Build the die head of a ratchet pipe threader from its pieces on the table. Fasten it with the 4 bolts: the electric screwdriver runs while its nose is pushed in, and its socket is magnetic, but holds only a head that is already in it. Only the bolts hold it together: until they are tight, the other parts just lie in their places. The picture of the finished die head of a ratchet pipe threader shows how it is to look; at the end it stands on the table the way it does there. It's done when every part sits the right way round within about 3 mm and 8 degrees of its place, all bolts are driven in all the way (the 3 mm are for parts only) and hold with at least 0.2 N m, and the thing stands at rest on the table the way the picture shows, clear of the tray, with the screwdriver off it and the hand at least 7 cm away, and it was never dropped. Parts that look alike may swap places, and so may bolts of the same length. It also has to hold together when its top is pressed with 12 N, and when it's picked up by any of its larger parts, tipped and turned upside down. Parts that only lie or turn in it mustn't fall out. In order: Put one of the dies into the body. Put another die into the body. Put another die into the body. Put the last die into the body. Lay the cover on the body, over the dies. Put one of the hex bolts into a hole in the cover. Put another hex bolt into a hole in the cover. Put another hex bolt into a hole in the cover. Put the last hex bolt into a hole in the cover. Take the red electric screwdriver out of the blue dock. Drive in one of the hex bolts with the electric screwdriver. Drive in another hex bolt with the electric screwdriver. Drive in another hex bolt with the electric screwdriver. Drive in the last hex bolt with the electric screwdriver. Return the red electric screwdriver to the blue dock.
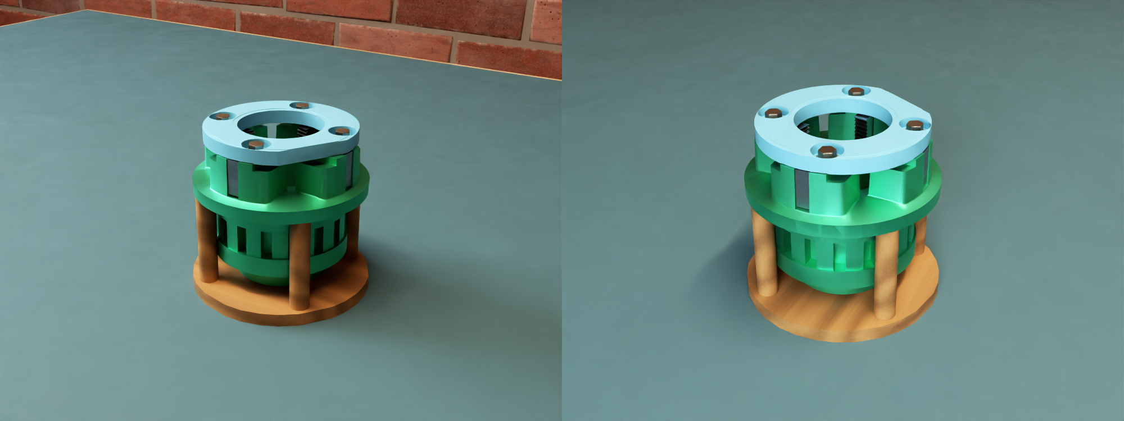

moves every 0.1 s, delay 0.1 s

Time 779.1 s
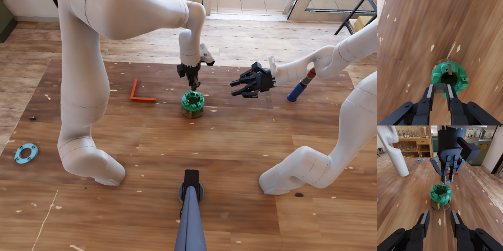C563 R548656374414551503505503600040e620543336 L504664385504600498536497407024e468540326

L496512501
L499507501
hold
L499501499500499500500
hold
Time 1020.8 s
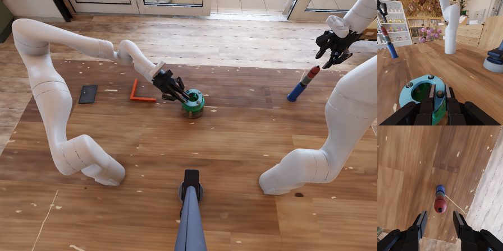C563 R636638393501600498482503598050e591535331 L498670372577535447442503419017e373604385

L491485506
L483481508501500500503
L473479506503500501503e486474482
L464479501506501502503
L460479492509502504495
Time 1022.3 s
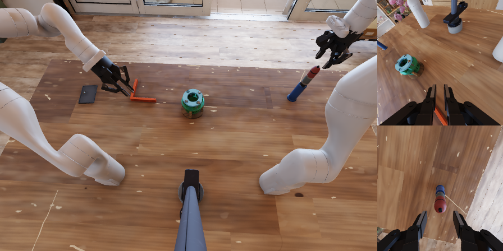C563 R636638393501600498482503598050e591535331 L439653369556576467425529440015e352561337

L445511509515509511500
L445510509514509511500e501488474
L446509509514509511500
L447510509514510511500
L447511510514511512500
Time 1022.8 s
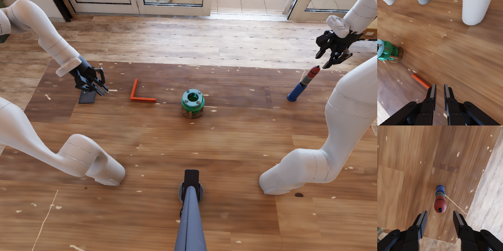C563 R636638393501600498482503598050e591535331 L410658373537591483412528461015e351555322

L448513511513510512500
L451516515512510512500
L456521521511509512500
L461525526509508511500
L465529530508508510500
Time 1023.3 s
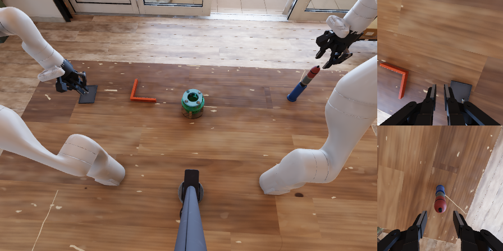C563 R636638393501600498482503598050e591535331 L385666381516599499403515483015e348555314

L467531533508507510500
L469532533508507509500
L473532529507506509500
L479531522505505507500
L488527516504504505500
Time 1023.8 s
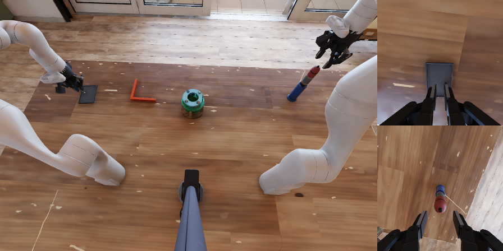C563 R636638393501600498482503598050e591535331 L368683396501600510400501496015e344563324

L493520509
L500513505
hold
hold
hold
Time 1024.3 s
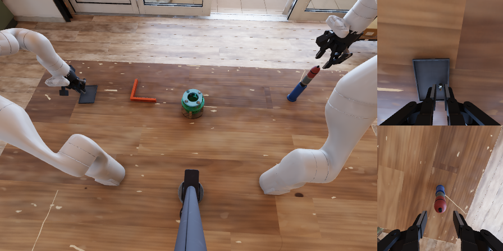C563 R636638393501600498482503598050e591535331 L366690399498599512400498499015e343567329

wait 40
L500501500
L500504500
L500507500
L500509500
L501509501
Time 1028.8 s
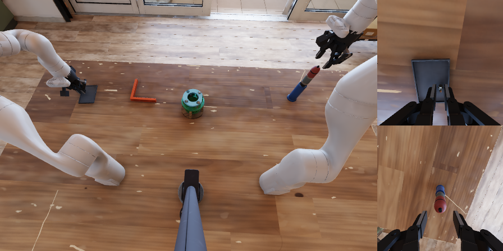C563 R636638393501600498482503598050e591535331 L366692399498599512400498499015e342568330

L501508501
L500506501
L499505500
L500504500
hold
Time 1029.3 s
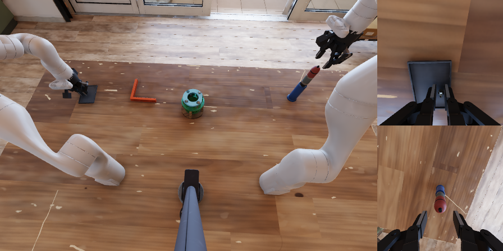C563 R636638393501600498482503598050e591535331 L366695400498599512400498499015e342570332

L499501500
L499500500500500500486
hold
hold
hold
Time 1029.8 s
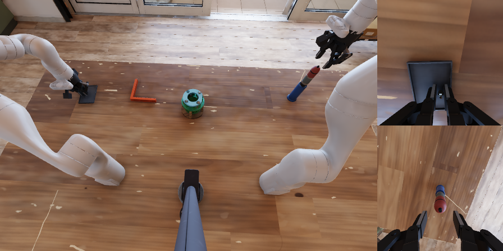C563 R636638393501600498482503598050e591535331 L366696400498599512400498499011e342570332

hold
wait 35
L500499500
L500495500
L501489500
L506483499499499499500
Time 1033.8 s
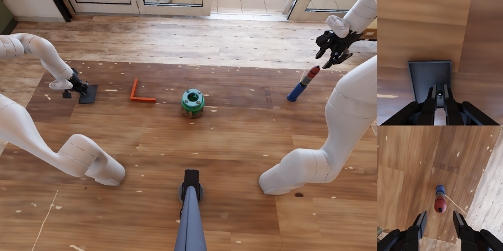C563 R636638393501600498482503598050e591535331 L366694400498599513400498499011e342570331

L512479498498497497500
L525479498496494493500
L538483496494492489500
L548486496493490488500
L551488496492489487500
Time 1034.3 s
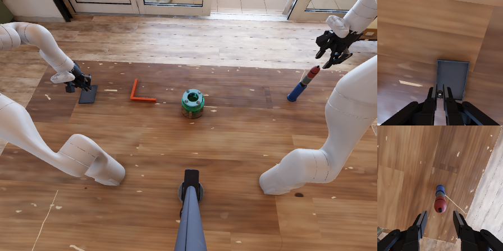C563 R636638393501600498482503598050e591535331 L379685398508599507401509489011e344566330

L553490496491489486500
L553491494491489486500
L554491494490489486500
L554490494489489487500
L554490495489489487500
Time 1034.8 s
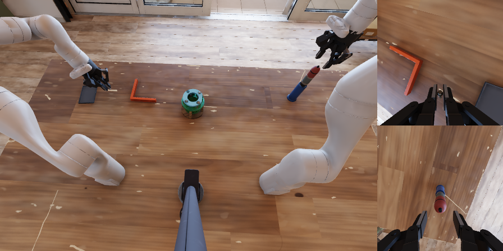C563 R636638393501600498482503598050e591535331 L406679395531595495410527466011e346567337

L553489495489490487500
L552490494488490487500
L553491494487490488500
L553491494486491489500
L553490494486491489500
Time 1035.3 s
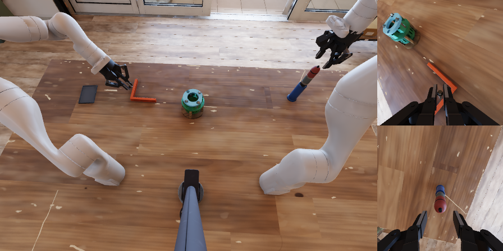C563 R636638393501600498482503598050e591535331 L435673392552584483426534443011e349573347

L552489494486491489500
L552488495486492489500
L551488496486492489500
L550489496485493489500
L551489496484493490500
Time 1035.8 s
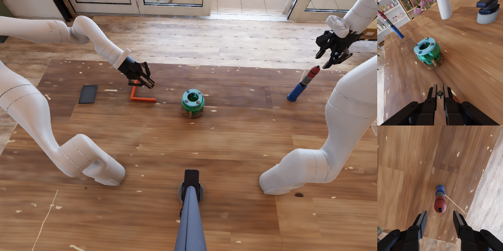C563 R636638393501600498482503598050e591535331 L462667390569566472442529424011e353581360

L552488497484494490500
L552488496484494491500
L549489495484494491500
L544493494486496492500
L537498496488497493500
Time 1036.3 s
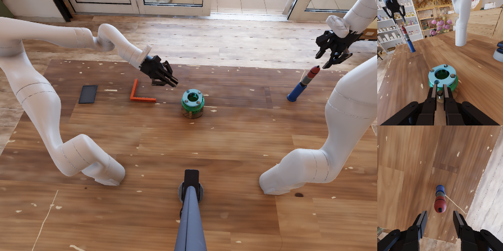C563 R636638393501600498482503598050e591535331 L489661387582544463454512412011e361595374

L527506497492498495500
L516513497
L508514497499499499500
L504510498
L501506500
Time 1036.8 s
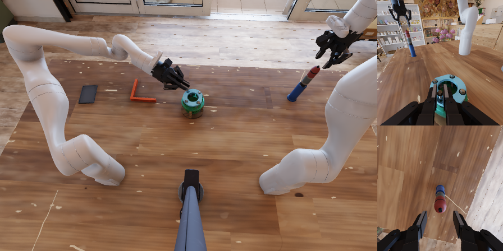C563 R636638393501600498482503598050e591535331 L500666385585535461456506410011e366607382

hold
hold
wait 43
L500502500
L500503500
L501503499
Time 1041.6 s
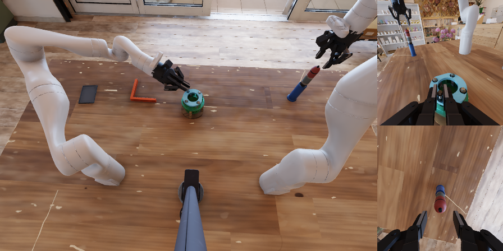C563 R636638393501600498482503598050e591535331 L500667385585535461456506410011e366608382

L501503499
L500503499
L500503499
L500503499
L500503499
